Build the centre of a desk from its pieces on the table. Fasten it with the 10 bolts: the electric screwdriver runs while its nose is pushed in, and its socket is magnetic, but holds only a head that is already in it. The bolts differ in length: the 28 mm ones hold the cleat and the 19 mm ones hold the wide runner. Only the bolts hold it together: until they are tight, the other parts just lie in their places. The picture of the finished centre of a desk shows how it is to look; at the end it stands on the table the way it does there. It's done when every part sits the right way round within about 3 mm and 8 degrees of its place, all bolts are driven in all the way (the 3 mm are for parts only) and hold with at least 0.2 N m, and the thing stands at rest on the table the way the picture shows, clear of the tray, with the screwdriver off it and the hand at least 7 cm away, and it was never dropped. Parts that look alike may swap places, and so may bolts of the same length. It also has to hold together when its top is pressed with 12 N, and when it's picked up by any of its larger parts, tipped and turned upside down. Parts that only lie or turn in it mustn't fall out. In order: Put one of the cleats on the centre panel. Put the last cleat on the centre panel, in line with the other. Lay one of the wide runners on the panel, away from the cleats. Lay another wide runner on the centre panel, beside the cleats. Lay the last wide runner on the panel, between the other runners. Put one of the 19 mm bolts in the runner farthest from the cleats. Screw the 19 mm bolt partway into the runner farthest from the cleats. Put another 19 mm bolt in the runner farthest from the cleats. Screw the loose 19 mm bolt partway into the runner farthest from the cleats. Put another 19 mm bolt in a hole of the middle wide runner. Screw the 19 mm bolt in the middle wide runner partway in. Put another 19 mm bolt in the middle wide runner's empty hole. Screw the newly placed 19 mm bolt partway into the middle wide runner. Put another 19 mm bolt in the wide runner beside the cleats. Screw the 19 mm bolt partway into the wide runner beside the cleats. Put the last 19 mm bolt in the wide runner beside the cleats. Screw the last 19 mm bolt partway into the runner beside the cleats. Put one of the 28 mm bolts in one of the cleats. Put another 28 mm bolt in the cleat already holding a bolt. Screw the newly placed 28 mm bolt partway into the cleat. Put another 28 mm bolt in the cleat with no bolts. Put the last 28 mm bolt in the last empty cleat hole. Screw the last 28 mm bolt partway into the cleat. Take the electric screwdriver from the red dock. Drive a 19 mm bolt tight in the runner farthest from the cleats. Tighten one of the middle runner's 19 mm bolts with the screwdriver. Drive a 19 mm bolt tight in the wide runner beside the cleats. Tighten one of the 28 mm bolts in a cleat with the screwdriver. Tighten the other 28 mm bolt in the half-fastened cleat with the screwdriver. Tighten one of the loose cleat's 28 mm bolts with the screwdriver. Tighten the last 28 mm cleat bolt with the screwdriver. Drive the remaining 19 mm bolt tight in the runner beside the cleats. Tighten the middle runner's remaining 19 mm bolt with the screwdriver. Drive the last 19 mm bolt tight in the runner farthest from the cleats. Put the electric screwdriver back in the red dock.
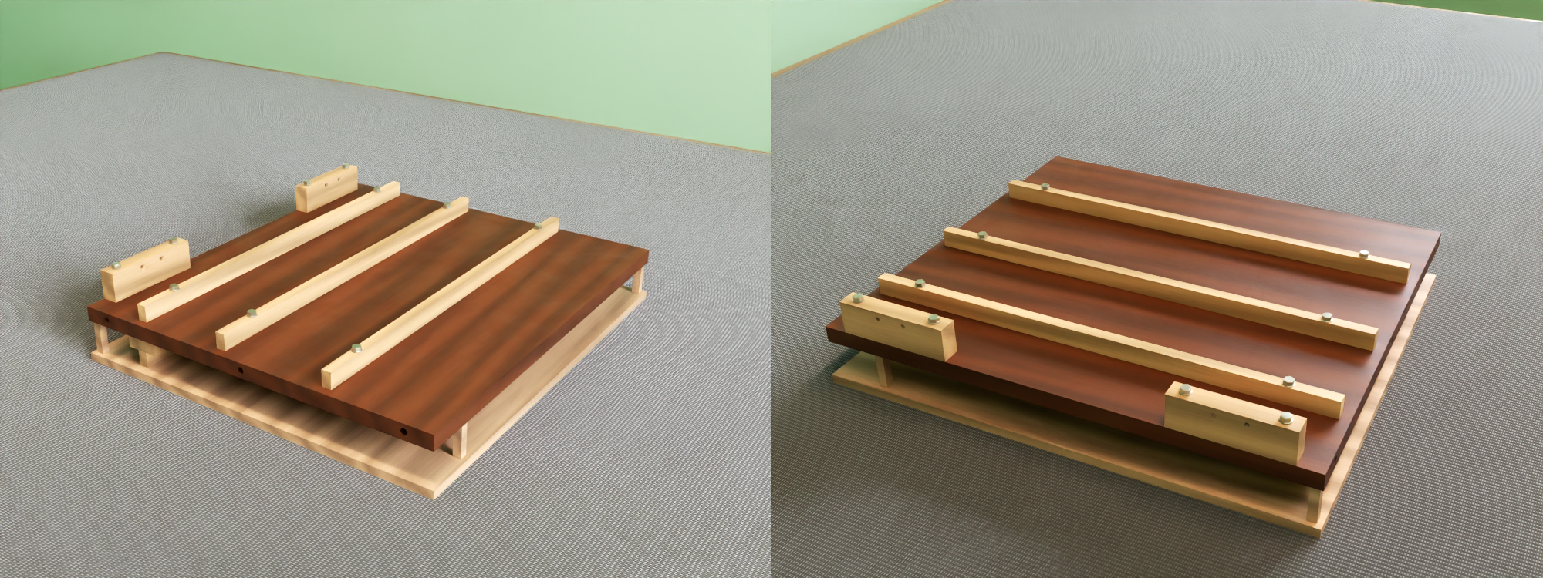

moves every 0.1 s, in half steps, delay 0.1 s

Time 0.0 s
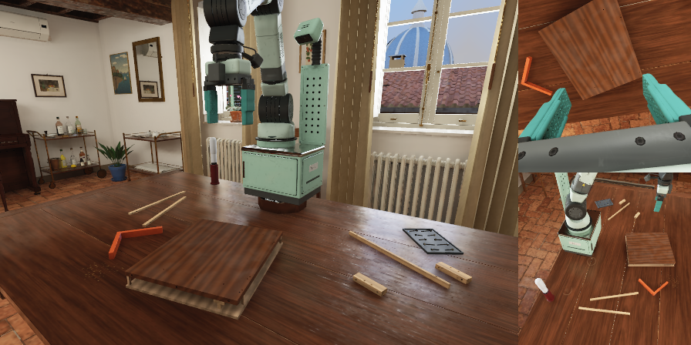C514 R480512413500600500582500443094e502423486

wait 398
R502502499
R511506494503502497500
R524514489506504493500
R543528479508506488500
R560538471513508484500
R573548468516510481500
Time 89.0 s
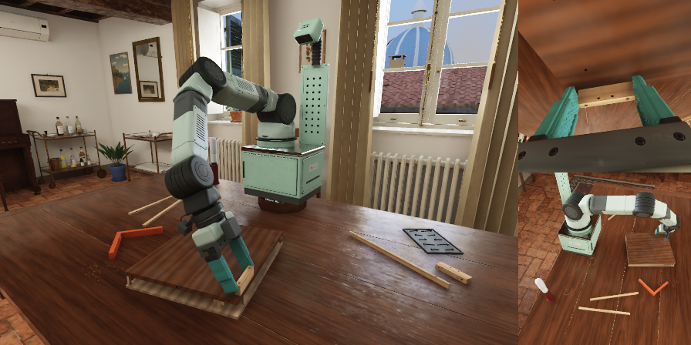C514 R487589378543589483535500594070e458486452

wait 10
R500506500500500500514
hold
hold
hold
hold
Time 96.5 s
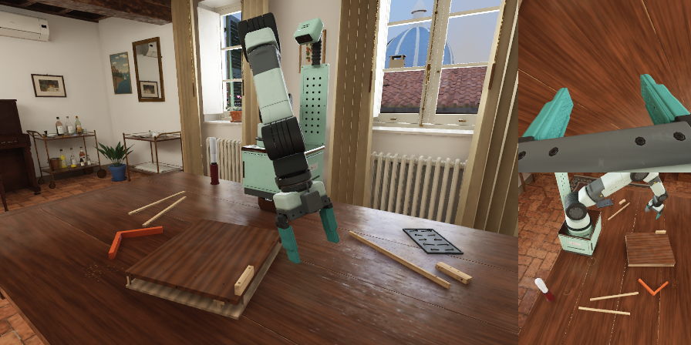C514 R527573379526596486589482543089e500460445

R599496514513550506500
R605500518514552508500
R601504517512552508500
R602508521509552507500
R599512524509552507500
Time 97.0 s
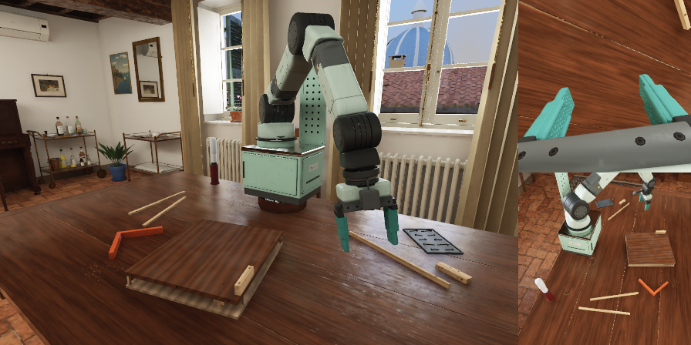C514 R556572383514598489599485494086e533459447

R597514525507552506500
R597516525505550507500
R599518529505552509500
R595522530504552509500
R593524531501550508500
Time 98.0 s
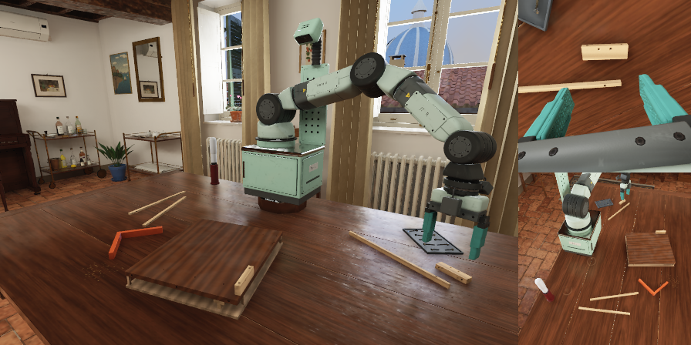C514 R607584398492600495553500415086e579484464

R521542509499514503500
R507534502
R502522499
R500512500
hold
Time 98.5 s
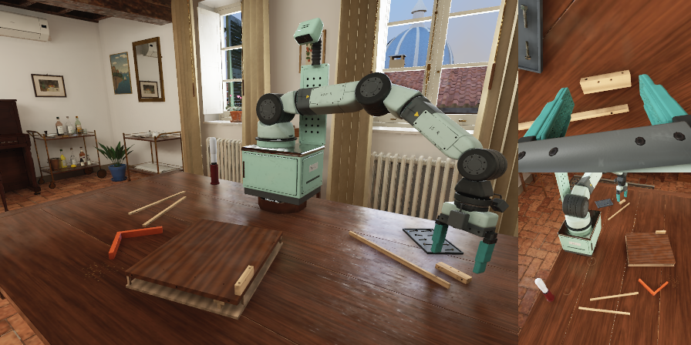C514 R613593401489599495542501409086e583496465

hold
hold
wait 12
R500502500
R500506500
R500514500
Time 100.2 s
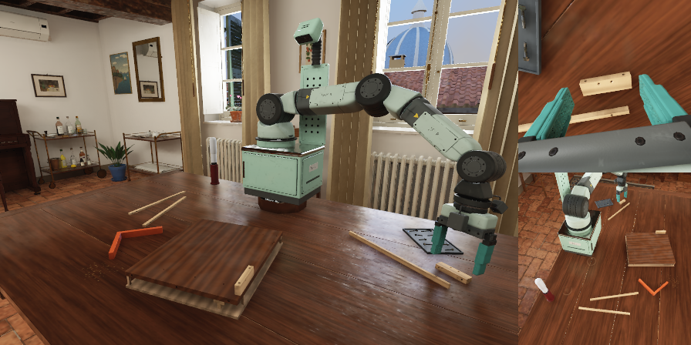C514 R613594401489599495542500409086e582496465

R500522500
R502524499
R502520499
R499514498
R499508498
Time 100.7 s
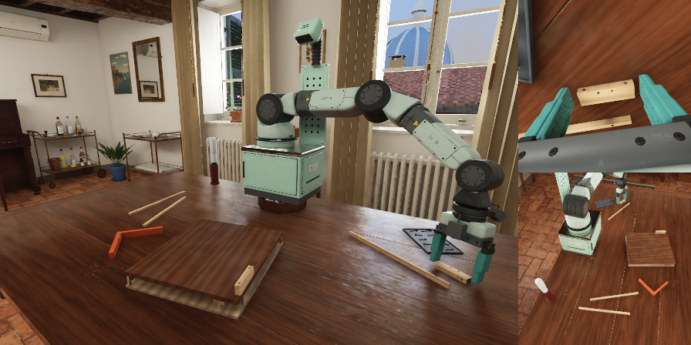C514 R613599401489599495542501409086e582500464

R500504500
R501504502
R501502502500500500460
R500502500500500500460
R500500500500500500460
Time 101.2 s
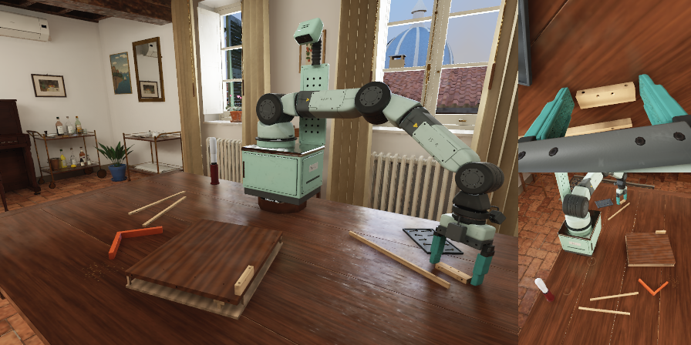C514 R613600401489599495542500409086e582501464

R500500500500500500460
R500500500500500500460
R500500500500500500490
R500500500500500500490
R500500500500500500490
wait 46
R500498500
R500494500
R497486499
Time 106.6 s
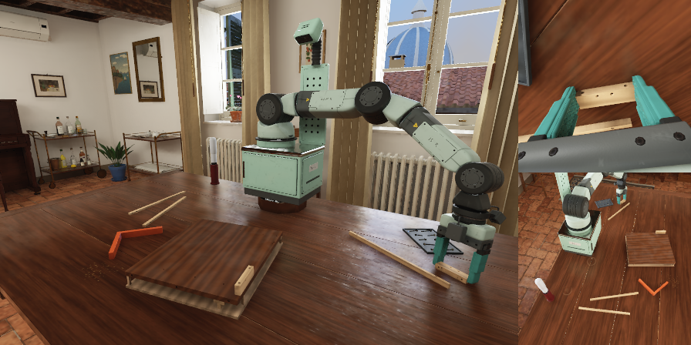C514 R613600401489599495542500409070e582501464

R491472499499500498500
R477464496498502494500
R457460493496506489500
R434462491495508482500
R418470493495510481500
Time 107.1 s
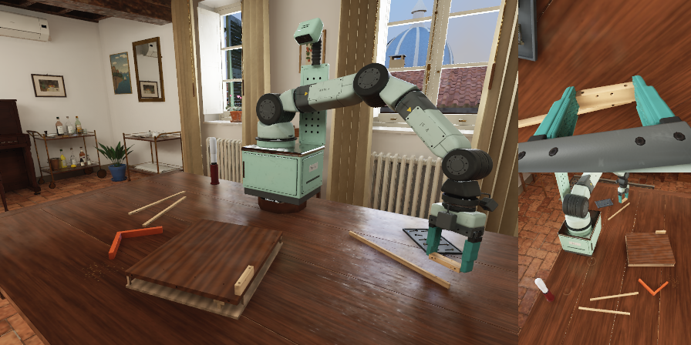C514 R606592400495600493540495408070e581489464

R407474491494512479500
R405476491493512477500
R402476495493512477500
R403478498495512476500
R402480501495512476500
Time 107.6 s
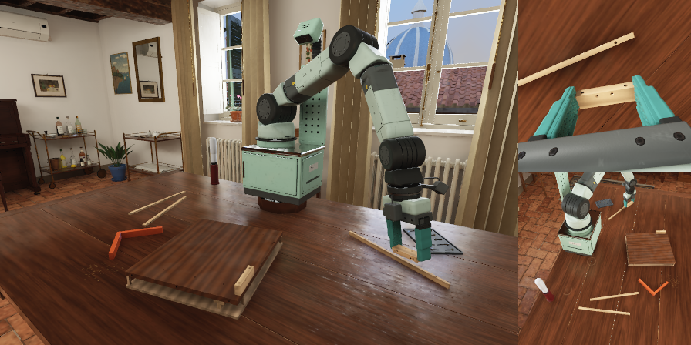C514 R581585398515598486527482405070e561466456

R403482505497510475500
R404482507497510475500
R406482506496510474500e319488475
R409484509499510475500
R406486512499510475500
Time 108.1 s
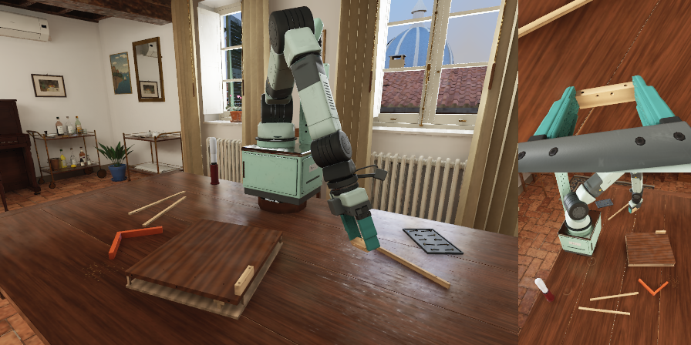C514 R555580400535591479512473404070e517456447

R408484516498510473500
R404484517498510473500
R400488519498510473500
R402490522500510472500
R399490526501510470500
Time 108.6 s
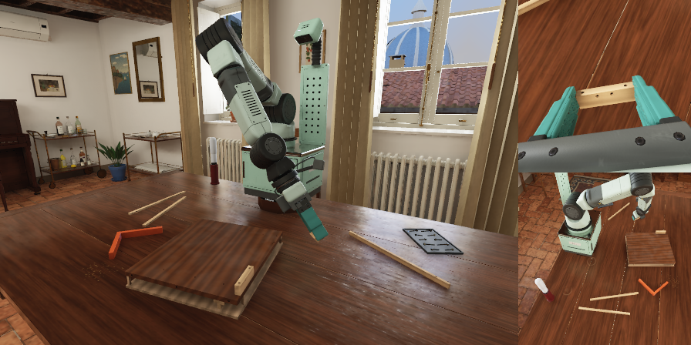C514 R529576405554580473496470405070e470462455

R404494528502508471500
R401496531502508471500
R406496534502508471500
R408498535502508471500
R406500540501506470500
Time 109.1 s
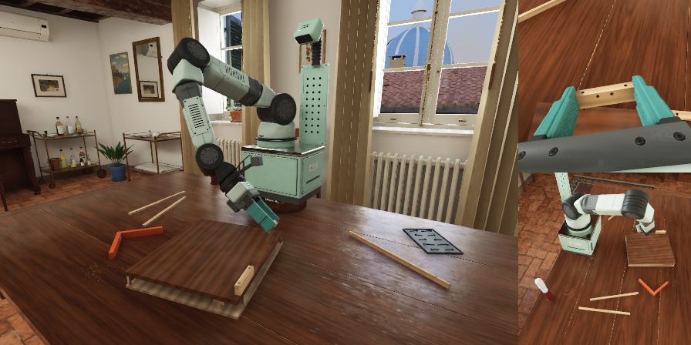C514 R503575414571563469481474405070e444470474

R409500541503506469500
R406504544505506468500
R408504546505504468500
R410506549505504468500
R412508550505504468500
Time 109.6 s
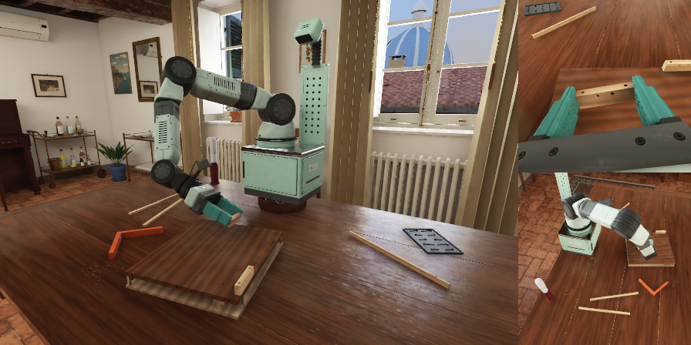C514 R478575426585541466470484406070e432480488

R415508552505502468500
R417510553505502468500
R430514546504502471500
R444522538504500477500
R463530527503500484500
